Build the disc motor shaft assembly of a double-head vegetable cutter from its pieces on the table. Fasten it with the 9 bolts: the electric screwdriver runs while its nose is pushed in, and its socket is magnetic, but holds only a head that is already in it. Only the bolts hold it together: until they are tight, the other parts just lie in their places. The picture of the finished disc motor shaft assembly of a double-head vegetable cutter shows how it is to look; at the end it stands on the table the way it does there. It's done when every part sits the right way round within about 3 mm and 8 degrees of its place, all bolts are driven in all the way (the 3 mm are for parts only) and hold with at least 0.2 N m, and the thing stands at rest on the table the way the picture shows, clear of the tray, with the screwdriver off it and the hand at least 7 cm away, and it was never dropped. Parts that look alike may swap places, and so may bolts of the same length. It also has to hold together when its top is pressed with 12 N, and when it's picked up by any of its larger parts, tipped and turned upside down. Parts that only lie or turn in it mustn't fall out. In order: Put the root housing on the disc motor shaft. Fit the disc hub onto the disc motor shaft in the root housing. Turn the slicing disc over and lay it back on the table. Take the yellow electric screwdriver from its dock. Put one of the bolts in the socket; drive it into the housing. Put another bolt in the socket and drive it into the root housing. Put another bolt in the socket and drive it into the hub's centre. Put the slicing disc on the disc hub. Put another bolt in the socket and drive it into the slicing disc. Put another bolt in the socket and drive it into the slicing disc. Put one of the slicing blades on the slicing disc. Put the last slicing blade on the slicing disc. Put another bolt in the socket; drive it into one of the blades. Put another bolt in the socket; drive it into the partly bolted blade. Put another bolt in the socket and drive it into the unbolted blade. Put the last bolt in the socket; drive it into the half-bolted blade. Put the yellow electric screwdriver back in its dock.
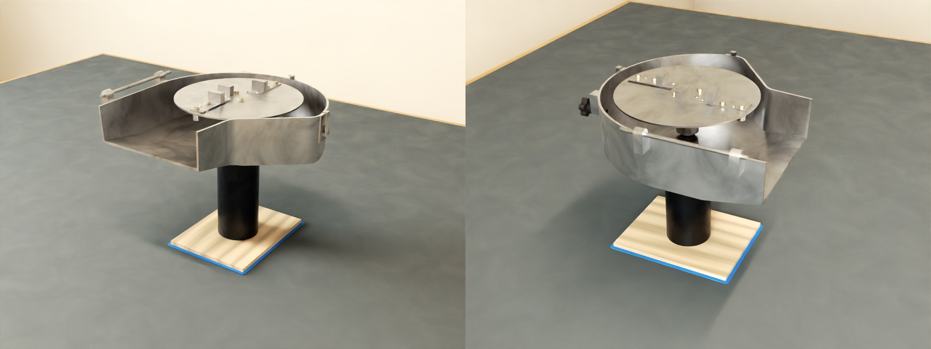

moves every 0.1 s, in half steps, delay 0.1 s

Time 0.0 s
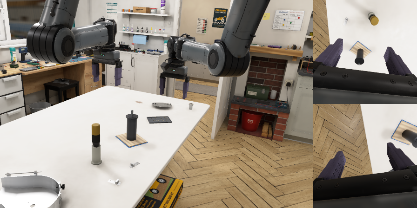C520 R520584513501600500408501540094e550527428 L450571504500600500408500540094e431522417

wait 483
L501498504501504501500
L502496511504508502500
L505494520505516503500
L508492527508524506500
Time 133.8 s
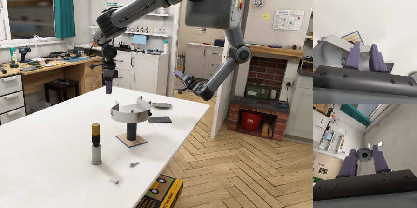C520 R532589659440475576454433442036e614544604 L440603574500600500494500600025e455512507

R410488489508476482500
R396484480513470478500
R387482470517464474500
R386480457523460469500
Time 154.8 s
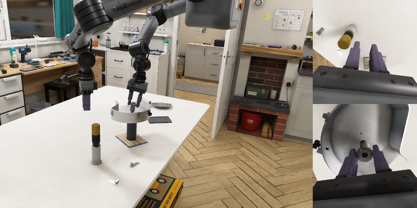C520 R473614559484599502403484516036e498501618 L426603511499600500464500593025e451504449

R493500501499500490500
R496500501499500490500
R496500501498500491500
R497500500498500491500
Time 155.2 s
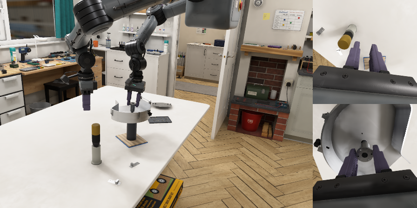C520 R473614559493600501402493516036e497501617 L426603511499600500464500593025e451504449

R497500500498500491500
hold
R500500500
hold
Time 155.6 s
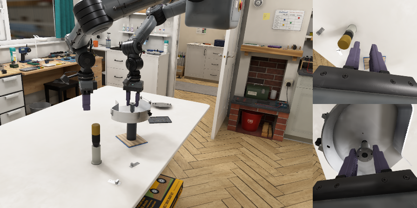C520 R472614559499600499401499516036e497501616 L426603511499600500464500593025e451504449

hold
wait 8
R500500500501500499500
hold
R500498500
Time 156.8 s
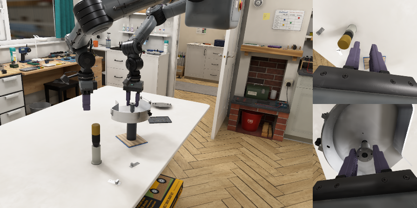C520 R472614559499600500401499516036e497501616 L426603511499600500464500593025e451504449

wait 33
R500500500
hold
R499502499499500499500
R499504499
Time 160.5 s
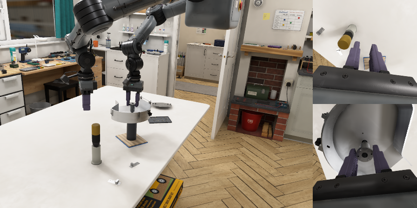C520 R472614559499600500401499516036e497501615 L426603511499600500464500593025e451504449

R500506500497500500500
R500508500
R500510500
R500510500
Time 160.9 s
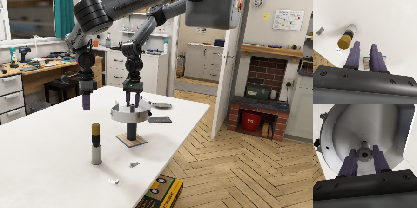C520 R472616559500600498401500516036e497502616 L426603511499600500464500593025e451504449

R500510500
R500510500
R500508500
R500506500
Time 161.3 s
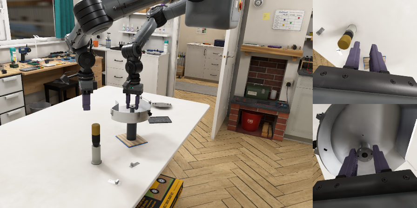C520 R472619559500600499401500516036e498504615 L426603511499600500464500593025e451504449

R500504500
R500502500
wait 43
R500502500500500500516
hold
hold
hold
hold
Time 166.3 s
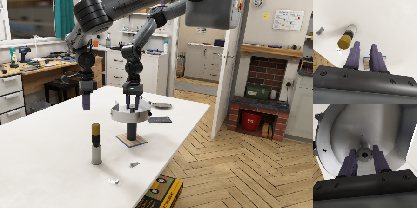C520 R472619559500600498401500516036e498504615 L426603511499600500464500593025e451504449

hold
hold
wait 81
R500494500
R500484500
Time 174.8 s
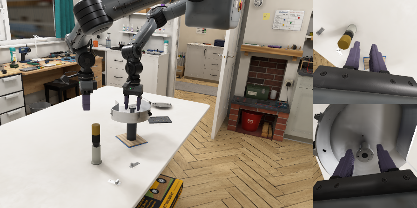C520 R472619559500600498401500516052e498504614 L426603511499600500464500593025e451504449

R499470501
R500460503500502500471
R505456512500506500500
R513458526500512500500
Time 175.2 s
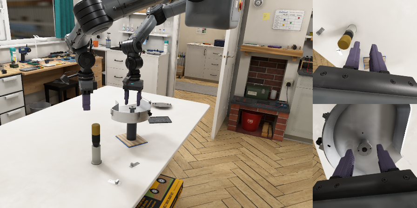C520 R472612560499600498401500517052e497501617 L426603511499600500464500593025e451504449

R520468546499520499500
R528482564497526497500
R533494575497532500500
R537500580497536500500
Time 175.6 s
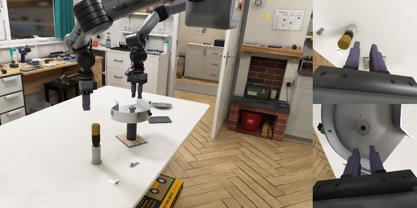C520 R477606571500600497406500533023e501496629 L426603511499600500464500593025e451504449

R538502584497536497500
R535500587496536498500
R536500588496536498500
R538500587497536497500
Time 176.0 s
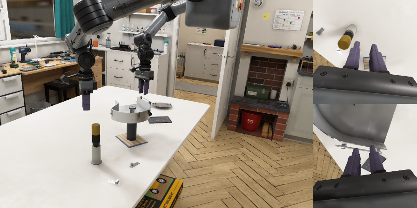C520 R485606591499600495419502558023e514495647 L426603511499600500464500593025e451504449

R538500584497538497500
R536500586496538498500e573482555
R538500587496536498500
R538500587497536497500
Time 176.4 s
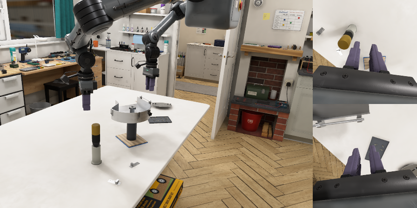C520 R493606610499600492439505579023e530492661 L426603511499600500464500593025e451504449

R541500587497536497500
R538500587497536497500
R538500587496536496500
R536500586496538496500
